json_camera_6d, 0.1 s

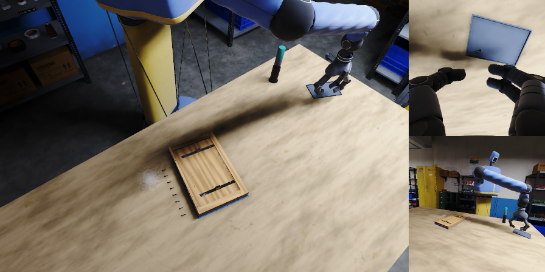R 572 -211 1269, 0 59 80, 94 -27 21, 42, tips 0 -33 159, 15 31 160, -15 31 160. Base. Camera 954, 1 -60 -80
{"arm": {"position": [0.572, -0.211, 1.269], "rotation": [-0.341, -0.757, 0.557, 0.940, -0.272, 0.206], "gripper": 0.042, "thumb": [0.000, -0.033, 0.159], "index": [0.015, 0.031, 0.160], "middle": [-0.015, 0.031, 0.160]}, "base": [0.000, 0.000, 0.000]}

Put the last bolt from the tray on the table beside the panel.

{"arm": {"position": [0.569, -0.216, 1.284], "rotation": [-0.250, -0.781, 0.573, 0.968, -0.198, 0.151], "gripper": 0.025, "thumb": [0.000, -0.024, 0.155], "index": [0.015, 0.023, 0.157], "middle": [-0.015, 0.023, 0.157]}, "base": [0.000, 0.000, 0.000]}
